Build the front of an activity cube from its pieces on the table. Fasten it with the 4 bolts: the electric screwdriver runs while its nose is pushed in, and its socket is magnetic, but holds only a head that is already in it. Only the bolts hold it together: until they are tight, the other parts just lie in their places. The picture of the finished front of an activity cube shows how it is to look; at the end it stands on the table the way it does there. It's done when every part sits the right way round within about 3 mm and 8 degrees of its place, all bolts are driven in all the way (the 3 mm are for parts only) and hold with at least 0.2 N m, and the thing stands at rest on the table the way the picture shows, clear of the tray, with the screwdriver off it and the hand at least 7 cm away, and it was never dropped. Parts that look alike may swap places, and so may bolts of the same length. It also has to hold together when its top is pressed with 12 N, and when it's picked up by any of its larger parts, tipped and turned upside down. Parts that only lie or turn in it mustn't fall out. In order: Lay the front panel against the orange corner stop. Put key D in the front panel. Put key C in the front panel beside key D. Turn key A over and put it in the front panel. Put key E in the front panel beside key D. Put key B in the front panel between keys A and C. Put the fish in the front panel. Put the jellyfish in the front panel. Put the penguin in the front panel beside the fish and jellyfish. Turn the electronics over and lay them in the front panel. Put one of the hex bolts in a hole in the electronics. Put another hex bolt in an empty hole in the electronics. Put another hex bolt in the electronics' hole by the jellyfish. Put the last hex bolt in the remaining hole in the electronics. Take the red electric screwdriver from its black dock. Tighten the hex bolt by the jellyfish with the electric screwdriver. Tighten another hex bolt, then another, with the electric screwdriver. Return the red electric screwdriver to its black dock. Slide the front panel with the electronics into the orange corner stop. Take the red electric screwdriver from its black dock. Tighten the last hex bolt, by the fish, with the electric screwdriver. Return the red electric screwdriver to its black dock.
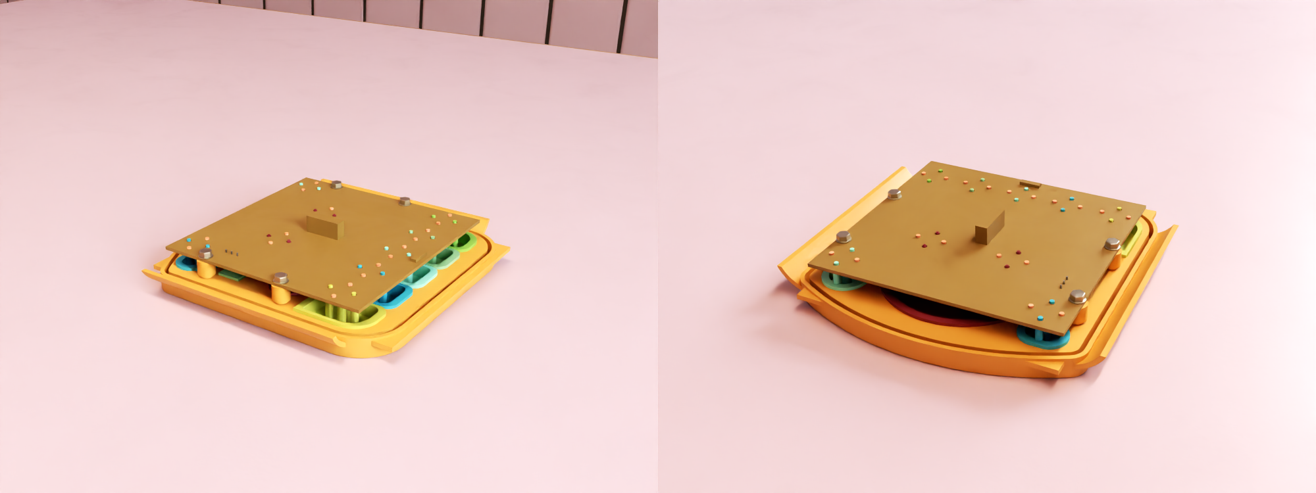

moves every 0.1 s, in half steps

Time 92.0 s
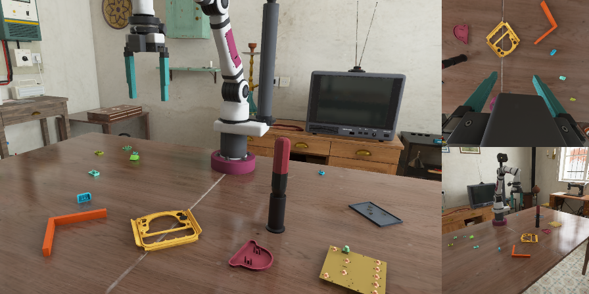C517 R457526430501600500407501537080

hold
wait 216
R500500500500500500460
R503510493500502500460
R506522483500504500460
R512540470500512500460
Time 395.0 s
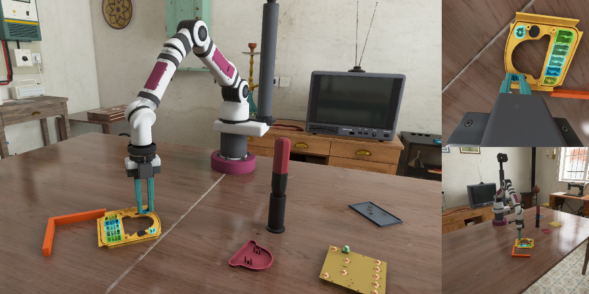C517 R453599423500600500409500460016

R501504498500500500506
hold
hold
hold
hold
hold
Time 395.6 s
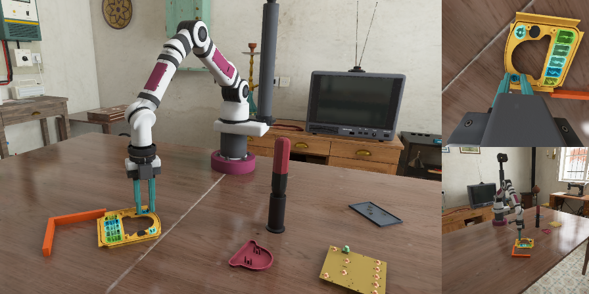C517 R453599422500600500409500460022

hold
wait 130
R500496500
R500480500
R506462496500498500532
R524446487500494500500
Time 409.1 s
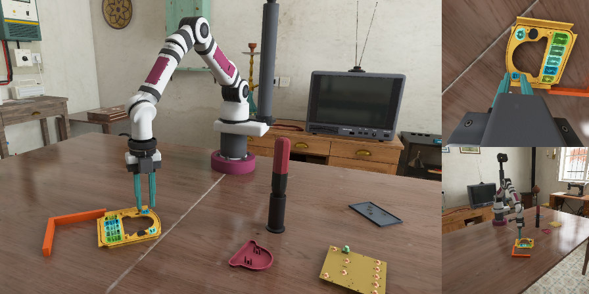C517 R453595422500600500409499459022

R546440473500488500500
R568450459501484498500
R584468447501482498500
R593480442501480498500
R594488440501480498500
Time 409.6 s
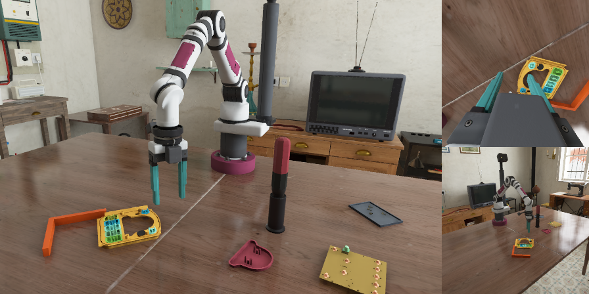C517 R473584409499600500416500445054

R595492443499478497500
R599492444499478497500
R600492447498478499500
R600492447498476499500
R597496448499476497500
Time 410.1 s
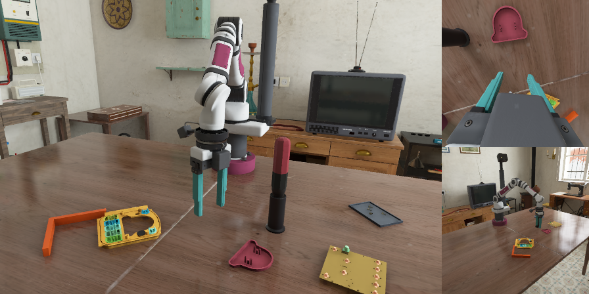C517 R498581394499600500429500429054

R595498447499478497500
R591502445499480497500
R589512446499480497500
R582530452498482499500
R568544463498486499500
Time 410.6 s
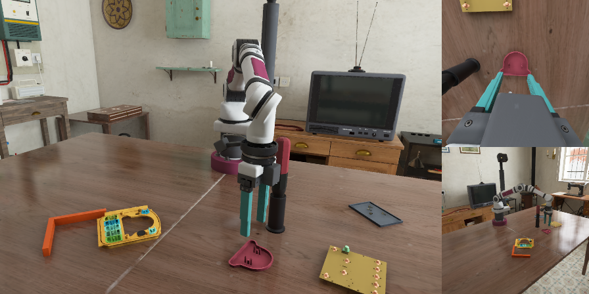C517 R521585381499600501443500418054

R540548476498490499500
R514540489
R500522496
hold
hold
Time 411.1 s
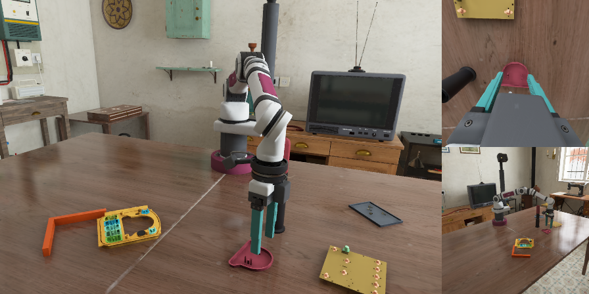C517 R524591379500600500445500416054

R500500500498500499500
hold
hold
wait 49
R497506501
R495514502
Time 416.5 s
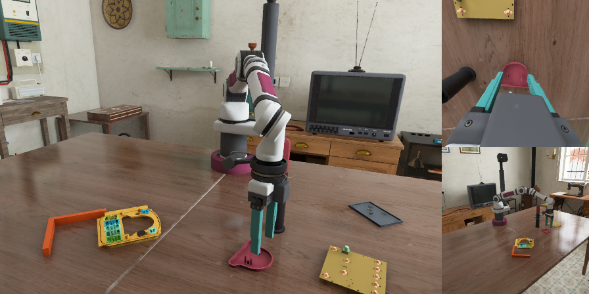C517 R523592379500600500445500416054

R489522506
R485526508
R488526508
R497522503
R500516500
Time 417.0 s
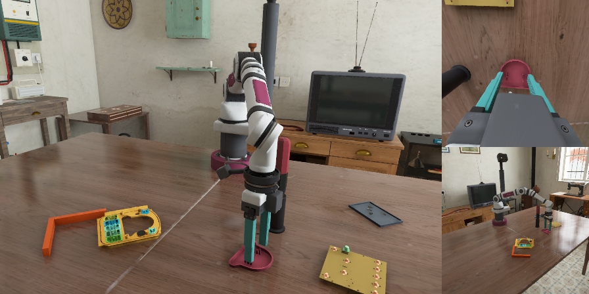C517 R521597381500600500445500416054

R501512498
R500508500
hold
hold
hold
R500498500500500500484
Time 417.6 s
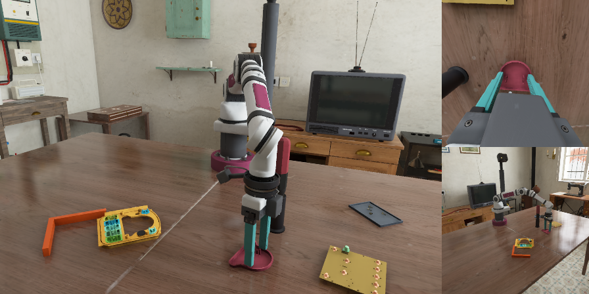C517 R521600381500600500445500416054

hold
R500500500
hold
hold
hold
R500500500500500500496
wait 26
R500494500
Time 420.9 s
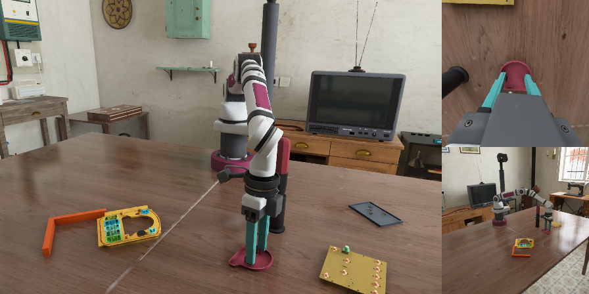C517 R521599381500600500445500416042

R500480500
R492462503500494500500
R473446512500486500500
R449446520502478501500
R424460526502472501500
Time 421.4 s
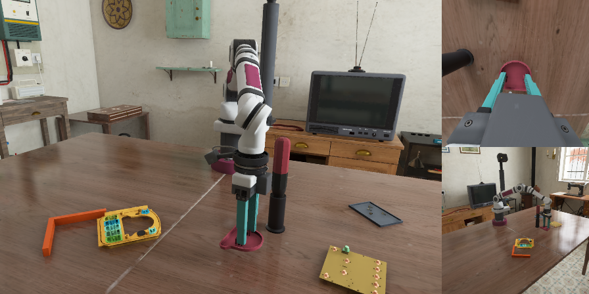C517 R514588384500600499455500410042

R411476531502466501500
R404486537502464501500
R404492541501464503500
R410496542501464503500
R413498539503462503500
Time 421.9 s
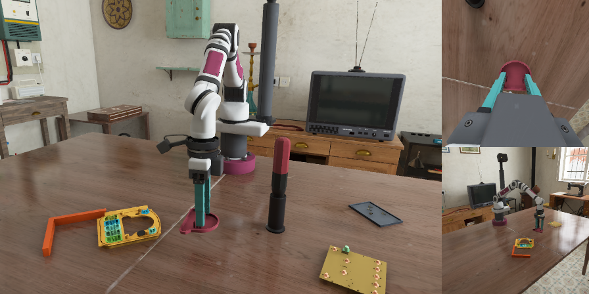C517 R490585394501600499486499401042

R414498537503462503500
R411496536501464503500
R409498535502464501500
R408502537502464501500
R405504540501464503500
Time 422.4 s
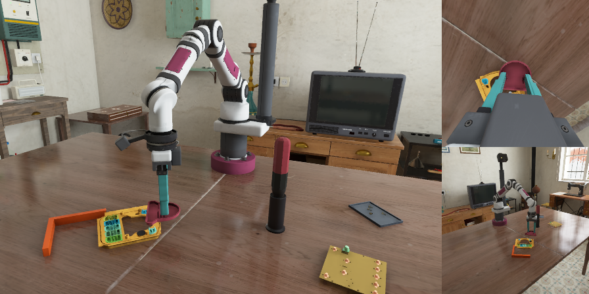C517 R467585404501600500519500402042

R407512539499466502500
R420530534499470502500
R442542526501476503500
R467542513501486503500
R487532505
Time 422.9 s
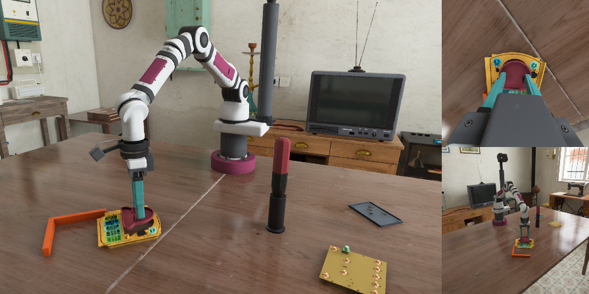C517 R452593411501600500539500408042

R497516501
R500504500500500500500
hold
R500500500
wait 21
R502502501
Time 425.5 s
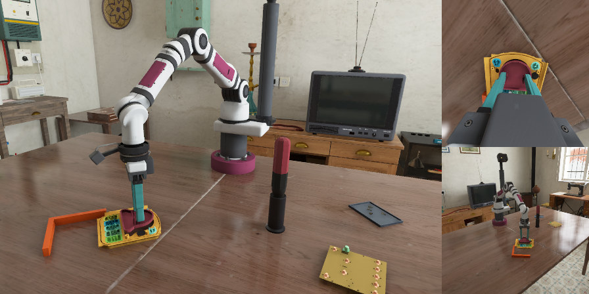C517 R452594411501600500539500408042

hold
R502504501
R504506502
R502508501
R500508500
